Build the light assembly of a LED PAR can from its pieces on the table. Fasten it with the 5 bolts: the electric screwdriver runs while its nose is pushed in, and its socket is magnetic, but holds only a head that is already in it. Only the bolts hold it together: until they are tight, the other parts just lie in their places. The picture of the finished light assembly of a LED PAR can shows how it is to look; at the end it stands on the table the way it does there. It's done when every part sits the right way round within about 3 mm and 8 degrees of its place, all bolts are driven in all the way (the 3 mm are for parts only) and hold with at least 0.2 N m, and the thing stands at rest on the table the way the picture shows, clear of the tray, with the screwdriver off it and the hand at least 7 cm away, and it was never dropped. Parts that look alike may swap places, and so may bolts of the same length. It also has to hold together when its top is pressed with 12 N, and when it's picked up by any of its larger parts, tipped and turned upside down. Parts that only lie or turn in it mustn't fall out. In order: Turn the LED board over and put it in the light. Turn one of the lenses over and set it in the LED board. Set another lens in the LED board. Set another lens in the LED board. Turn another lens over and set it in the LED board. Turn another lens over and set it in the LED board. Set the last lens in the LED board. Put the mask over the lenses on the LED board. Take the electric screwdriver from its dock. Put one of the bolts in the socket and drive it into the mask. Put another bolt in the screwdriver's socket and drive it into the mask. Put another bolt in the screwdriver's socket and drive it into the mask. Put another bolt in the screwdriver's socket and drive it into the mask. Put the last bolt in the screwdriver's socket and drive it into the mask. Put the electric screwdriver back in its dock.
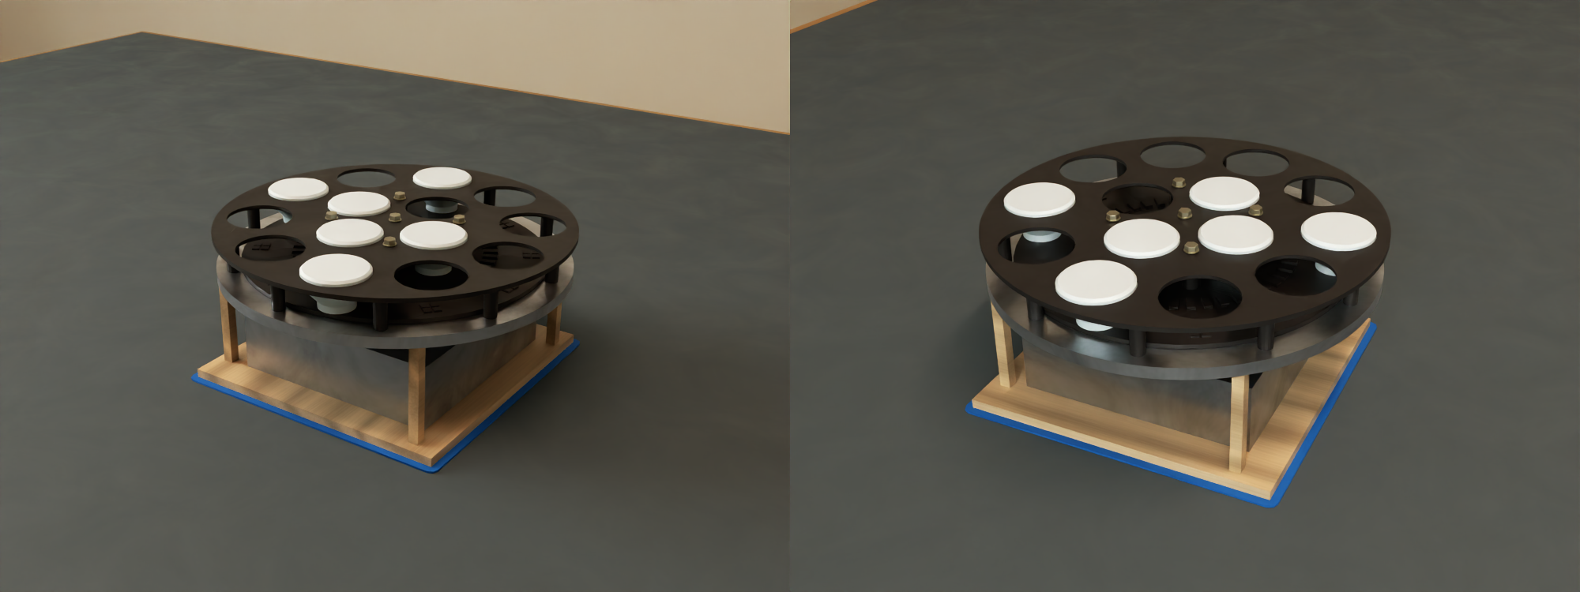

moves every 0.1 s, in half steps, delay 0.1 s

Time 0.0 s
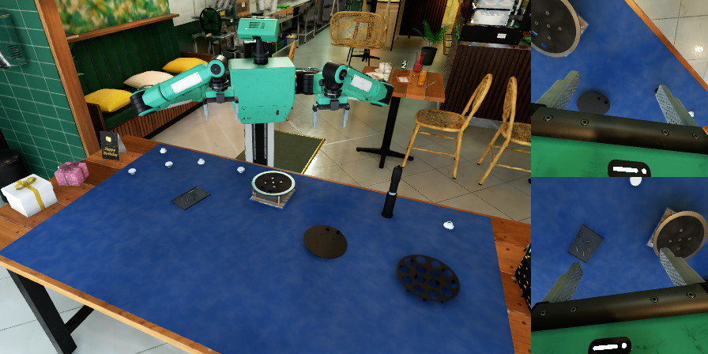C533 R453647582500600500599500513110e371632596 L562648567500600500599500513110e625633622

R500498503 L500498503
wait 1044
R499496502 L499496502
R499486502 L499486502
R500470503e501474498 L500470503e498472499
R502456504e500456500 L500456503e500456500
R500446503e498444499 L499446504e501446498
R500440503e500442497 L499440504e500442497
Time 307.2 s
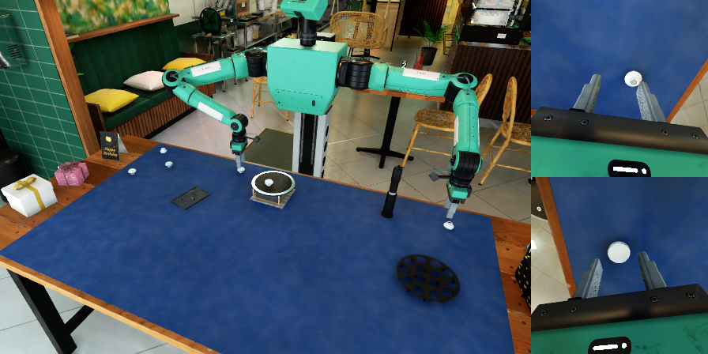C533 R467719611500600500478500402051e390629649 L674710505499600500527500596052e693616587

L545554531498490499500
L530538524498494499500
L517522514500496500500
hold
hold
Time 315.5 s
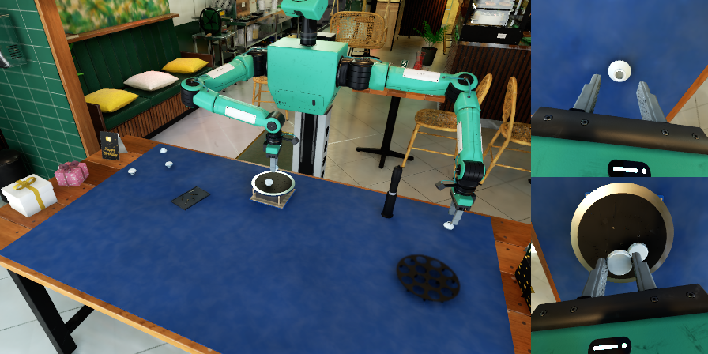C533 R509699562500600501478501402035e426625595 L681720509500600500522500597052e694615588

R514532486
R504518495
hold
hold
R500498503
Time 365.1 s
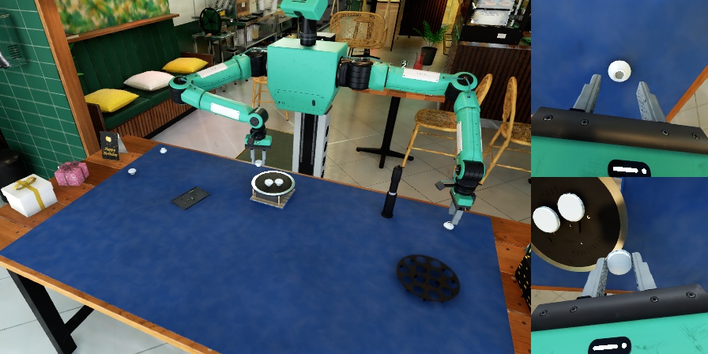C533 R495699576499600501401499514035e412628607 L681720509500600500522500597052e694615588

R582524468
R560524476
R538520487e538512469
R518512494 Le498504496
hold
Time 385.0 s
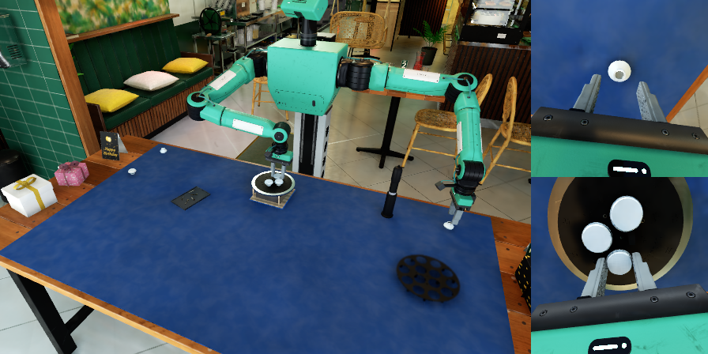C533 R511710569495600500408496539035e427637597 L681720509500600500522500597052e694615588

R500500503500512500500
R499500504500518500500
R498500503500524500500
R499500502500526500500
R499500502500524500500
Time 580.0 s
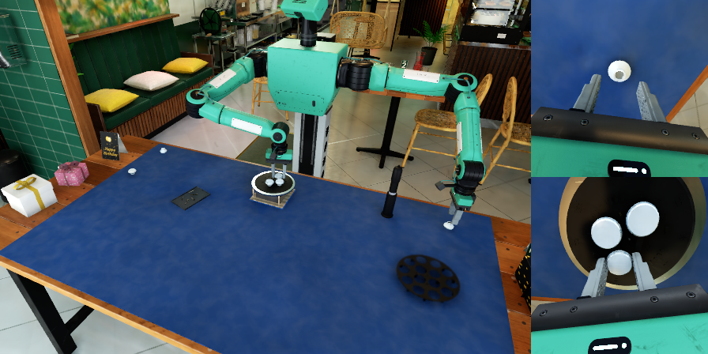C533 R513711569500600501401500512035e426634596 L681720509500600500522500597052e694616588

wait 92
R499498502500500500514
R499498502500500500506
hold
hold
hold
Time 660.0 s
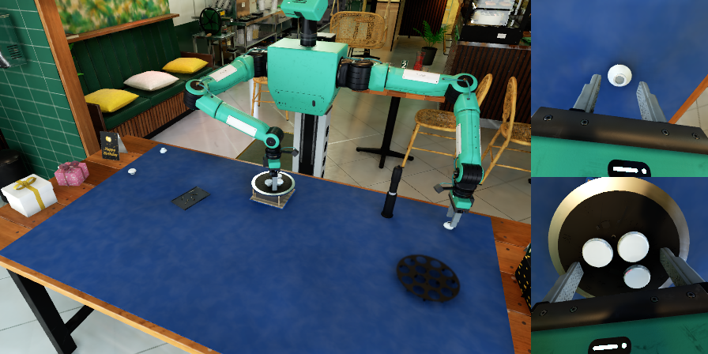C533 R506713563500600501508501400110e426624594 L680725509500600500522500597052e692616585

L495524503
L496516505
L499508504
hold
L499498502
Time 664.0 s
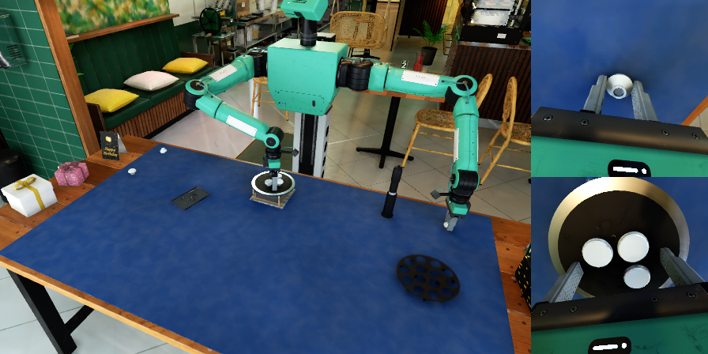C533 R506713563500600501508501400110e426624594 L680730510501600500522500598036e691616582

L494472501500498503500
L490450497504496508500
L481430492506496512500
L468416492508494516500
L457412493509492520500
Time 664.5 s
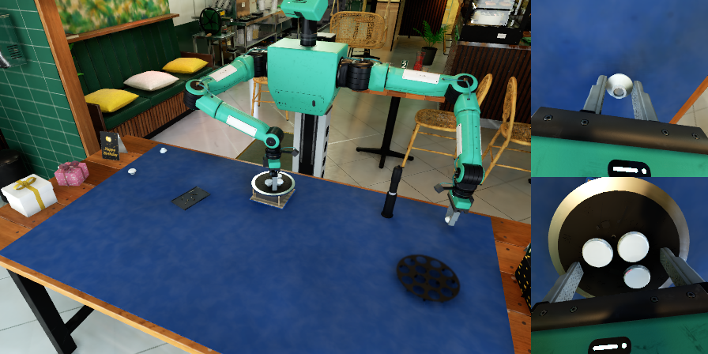C533 R506713563500600501508501400110e426624594 L677718508494600503520499598036e693615587

L449412493511492522500
L441416497511492522500
L434420499511492522500
L428422504513492523500
L425426507513494523500
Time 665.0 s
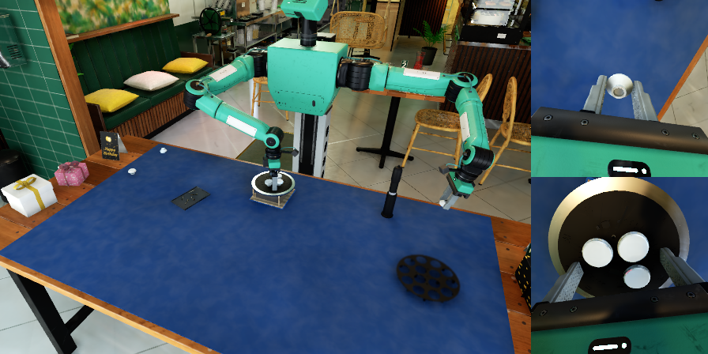C533 R506713563500600501508501400110e426624594 L662696506474596510513493599036e694615588

L423430510513494523500
L420432510512492520500
R500498503 L419434512512492520500
R499490502 L419436512514494521500
R499476502497500498500 L416436515514494521500
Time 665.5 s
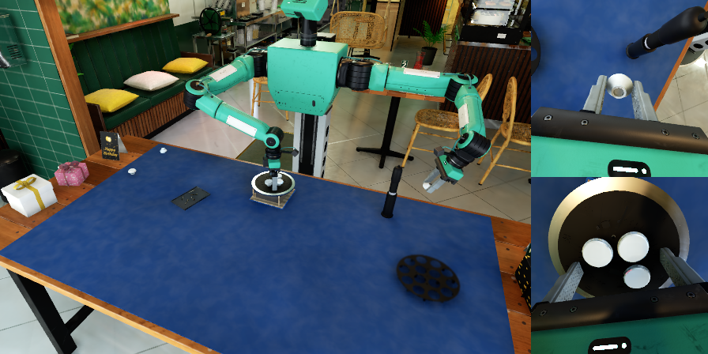C533 R506713563500600501508501400110e426623594 L641678508456588519509484598036e693614586

R500460500495500493500 L415438519514494521500
R502448501493498487460 L414440521514494521500
R503440500489494478460 L413442520514494521500
R502440497487492472460 L410444520514494521500
R507438495485490465471 L407448520514494521500
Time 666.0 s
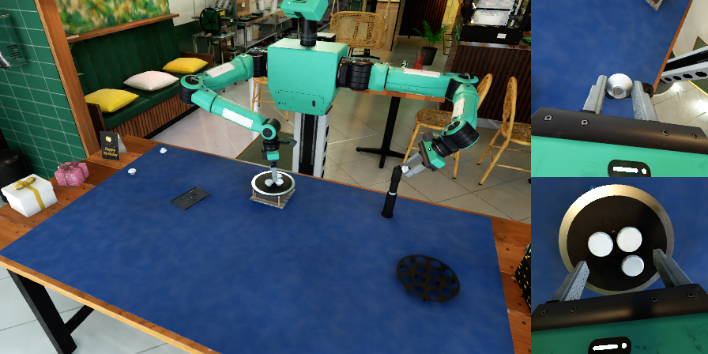C533 R507701563512599494511493401069e417619602 L619663512439575526507473596036e691613582

R507436495482490462500e444498560 L407450523514494521500
R504436495480490464500 L412452524515494520500
R504436495479490463500 L413454525515494520500
R508436493479490463500 L415456527517494521500
R509432492479490463500 L411456529515496522500
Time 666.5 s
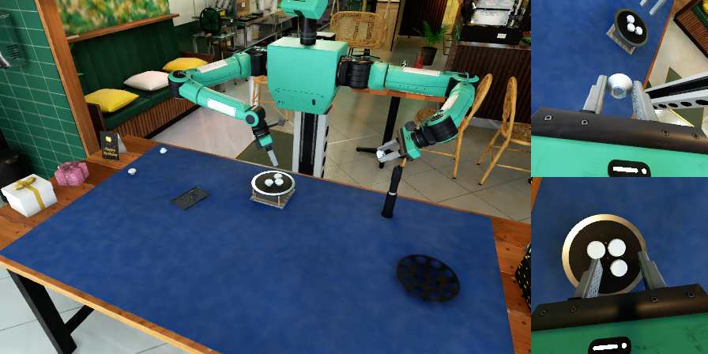C533 R509684561545587481514472405051e403620618 L595651518425559532508461592036e689611577

R509432492479492463500 L409458530514496521500
R510432490477492464500 L410462533515496520500
R510432490476492466500 L409464534515496520500
R514432488476494466500e487524533 L409470534517496521500
R518434487476494463500 L409474537517496521500e474496462
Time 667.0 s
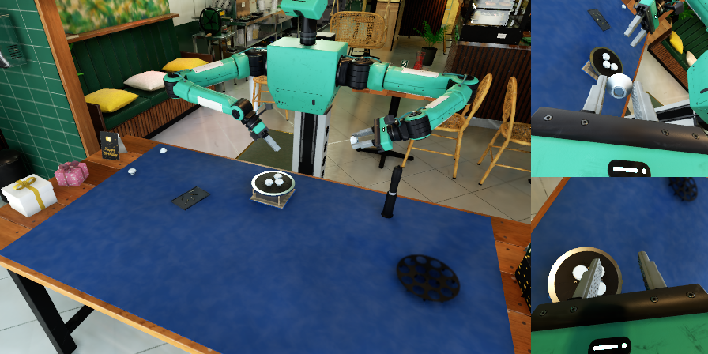C533 R511666558571563470508450414051e397626630 L571641526415539536513451586036e684612570

R522436485476494463500 L409478540516498518500
R527436486475494464500 L409482543516498518500
R531440484475496464500 L411492547515498520500e465508457
R539444480475496464500e522582492 L414502549517498521500
R543454478473498466500 L422512550516498518500e461518456
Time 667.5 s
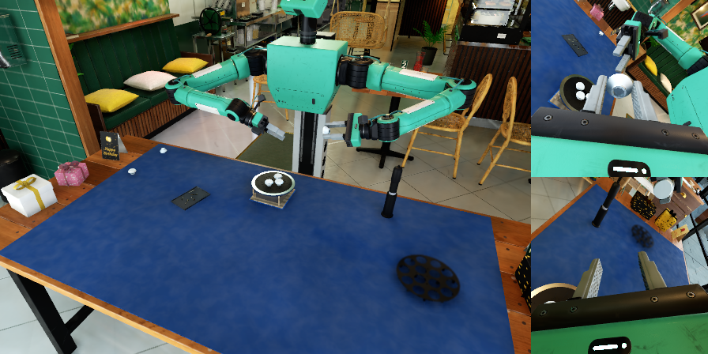C533 R518650553588530463493432427051e399639632 L547637536410518539522441578036e676613559

R545466479475498467500 L433522549516498518500
R539474483478500473500 L446520542512498514500
R530490491485500480500 L464522533510498510500
R517492495492500488500 L481512518505500507500
R507496501 L493506509
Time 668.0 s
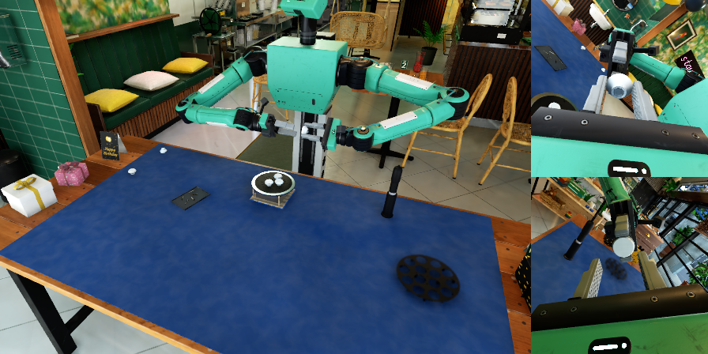C533 R528643548592502461476423441051e410660631 L533642546408501539529435570036e669620552

R503498502500500497500 L498500503
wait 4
R499498504
hold
hold
hold
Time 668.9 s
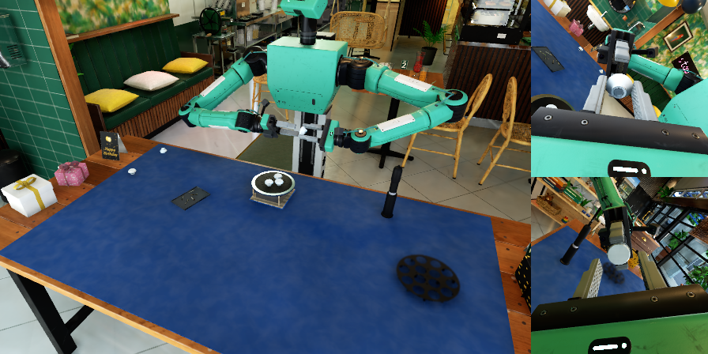C533 R528643548592500461475423441051e410661631 L532643546408501539529435570036e669620552

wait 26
R503498502
R507496501499502502500
R514496498501504506500
R519498495502504507500
R519498495
R515498497500502503500
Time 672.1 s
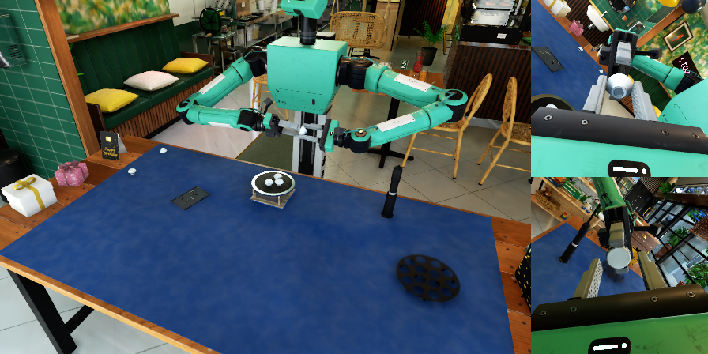C533 R532643546591503459476423441051e409654625 L532643546408501539529435570036e669620552

R511498499
R507498501
R503498502
R502498504
hold
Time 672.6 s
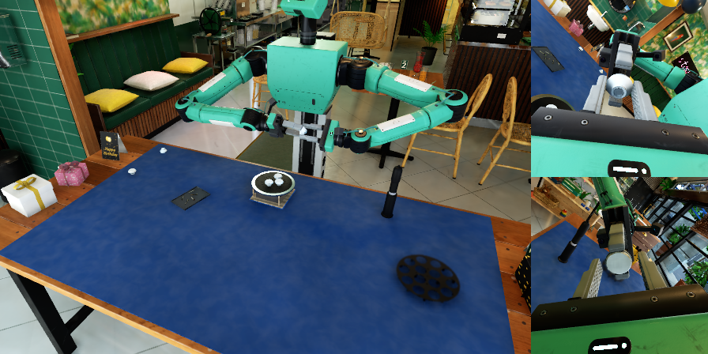C533 R534643546591504459476423441051e409650623 L532643546408501539529435570036e669620552

hold
R500498503500500500460
R500498503500500500460
R500498503500500500460
R499498504500500500490
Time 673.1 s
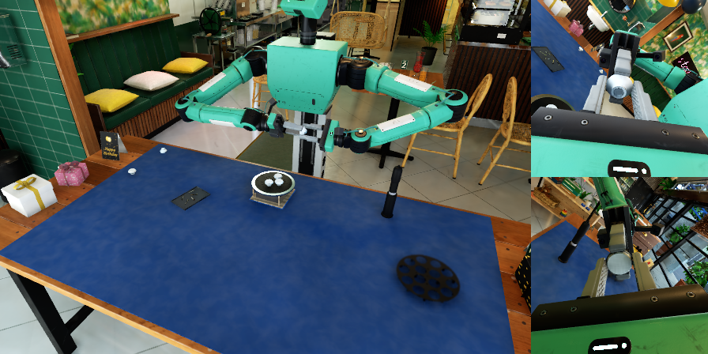C533 R534643546591504459476423441035e409650623 L532643546408500539529435570036e669620552

R499498504500500500490
R498498503500500500490
hold
R500496503
hold
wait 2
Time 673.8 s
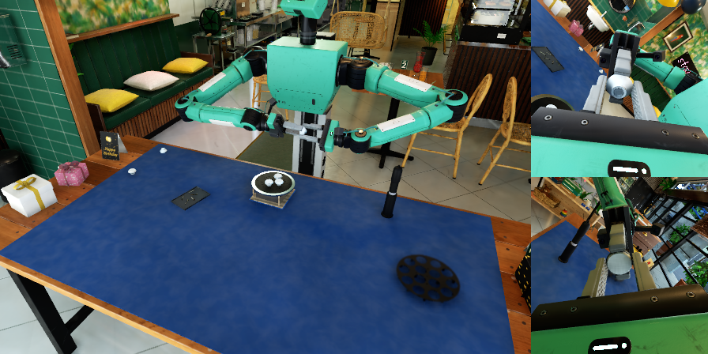C533 R534643546591504459477423441035e409650623 L532643546408500539529435570036e669620552

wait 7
L499498504500500500518
hold
hold
hold
L499498502
hold
hold
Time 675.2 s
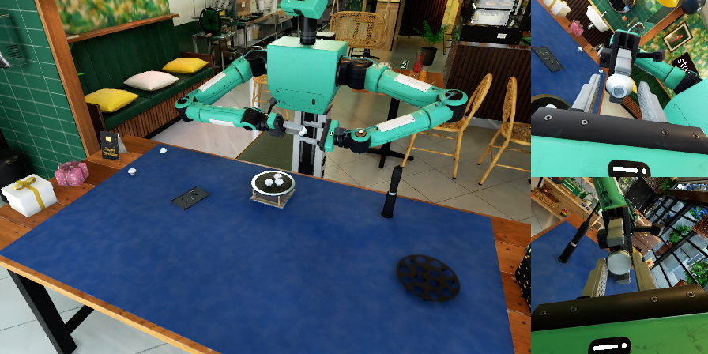C533 R534643546591504459476423441035e409650623 L532643546408500539530435570054e669620552

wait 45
R498498503 L500498503
R492498507 L506498499
R486500512500500503500 L515498497
R472504516504500508500 L533498488504500498500
R461508520508500516500 L552496480511500496503
R455518521511500524500 L570498474520500491500
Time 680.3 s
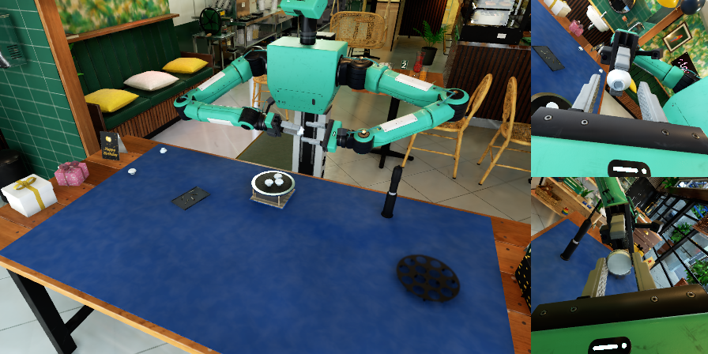C533 R530644548591508459479423439035e404645626 L537643544408500539529433569054e673619556

R453528517515500530500 L582498468528500487495
R456538511517500534500e473418504 L587500465534500486500
R457544506518500535500 L586500463537500486500
R458550505520502536500 L576498469535500485500
R462554506518502535500 L562498477532500485500
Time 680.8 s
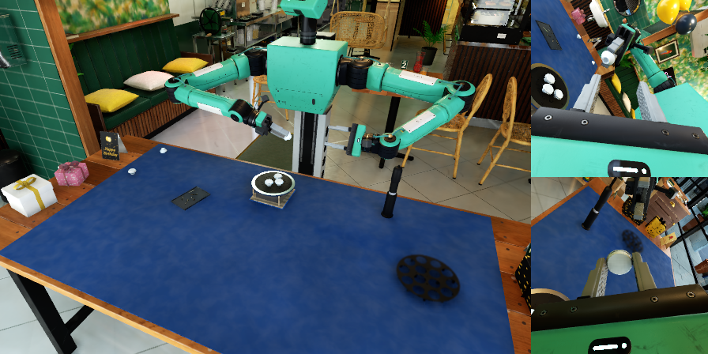C533 R518653550584539462500430429035e398625628 L559643535408500538520414547052e683615567

R465556503517500537500 L537498489524500489500
R467558499517500537500 L515498497515500494500
R468556498518500535500 L502498501507500498500
R470558499518502535500e519464464
R473558499517502537500 L498498503e495498493
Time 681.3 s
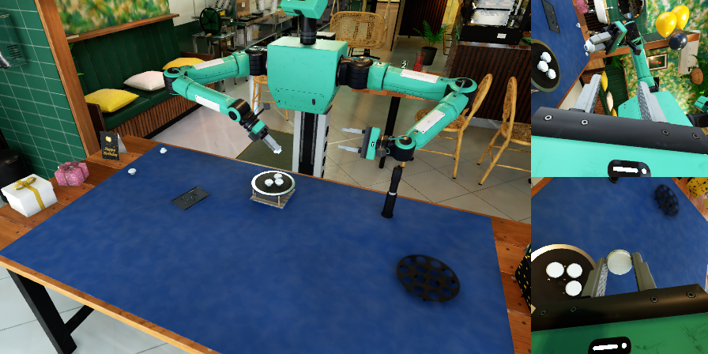C533 R510667550568566469518444419035e399618623 L566643532408500538513406532052e684614570

R476558498517502537500
R476558498517500537500
R476560498517500537500
R476556498515502535500
R478556498515502535500
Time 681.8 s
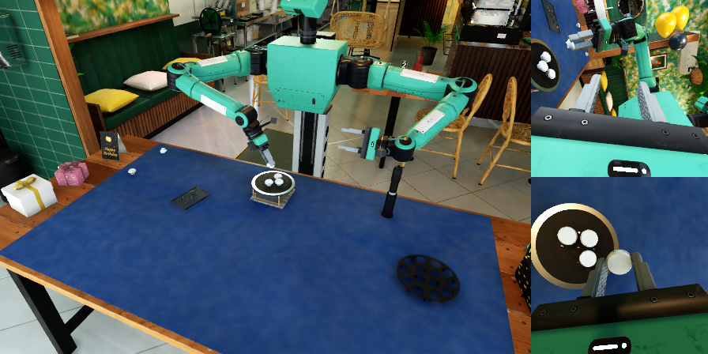C533 R503685549539590482534468411035e409610609 L566643532408500538513406532052e684614569

R480556499517502537500
R484556500517502534500
R486554502515502532500
R488548503513500531500
R490532503510500523500
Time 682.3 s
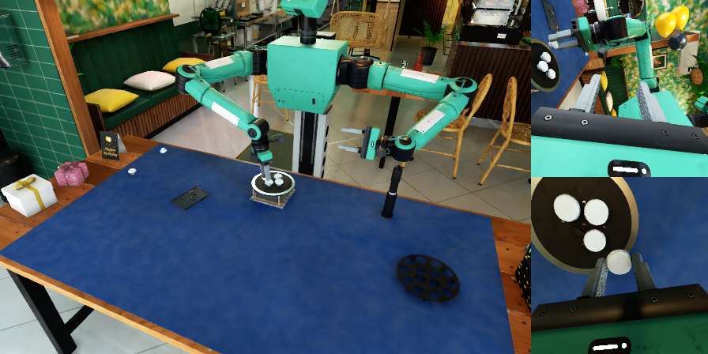C533 R499699548512599495538491408035e420609598 L566643532408500538513406532052e684614569

R495520503506500515500
R496508505
hold
hold
R499498502
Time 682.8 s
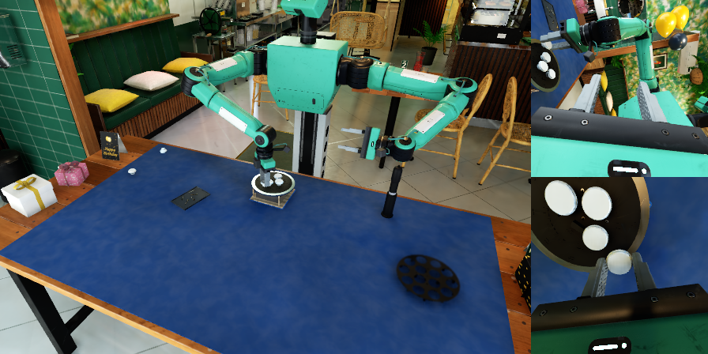C533 R497704548500600500539500408035e426610593 L566643532408500538513406532052e684614569

hold
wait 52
R500502503
R500506503
R499514502
R498520503500500497500
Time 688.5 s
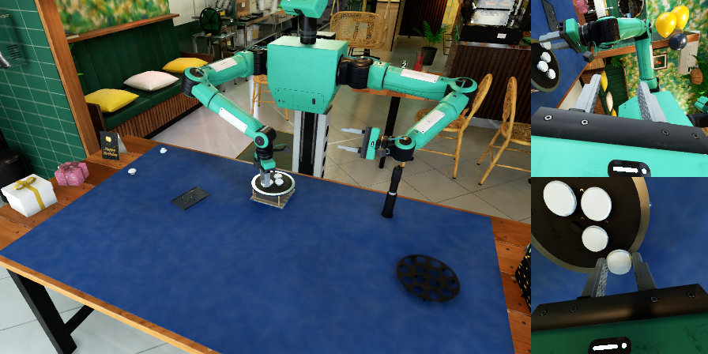C533 R497706548500600500539500408035e426611593 L566643532408500538513406532052e684614569

R498522503
R498520503
R500512503
R500506503
hold
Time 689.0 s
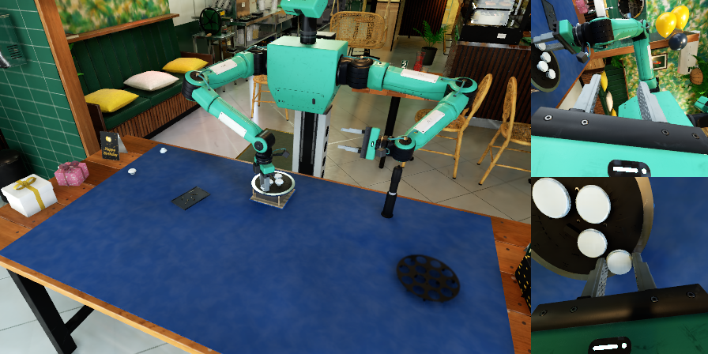C533 R497710548501600500539500408035e426614593 L566643532408500538513406532052e684614569

hold
hold
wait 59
R499500502500500500515
R499500502500500500506
hold
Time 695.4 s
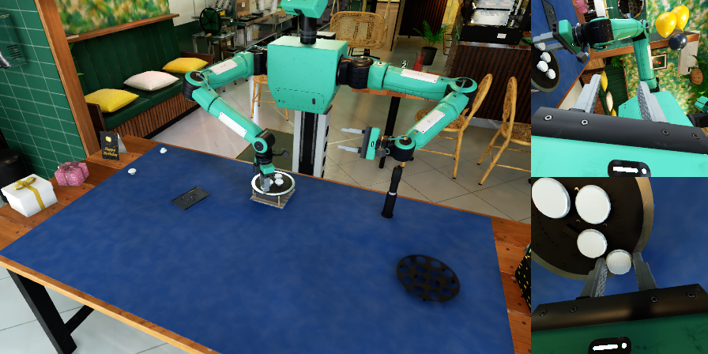C533 R497710548501600500539500408048e426614593 L566643532408500538513406532052e684614569

hold
hold
hold
hold
hold
hold
hold
hold
hold
hold
hold
hold
R500498503
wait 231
R498494503e502492497
R496486505 Le497500495
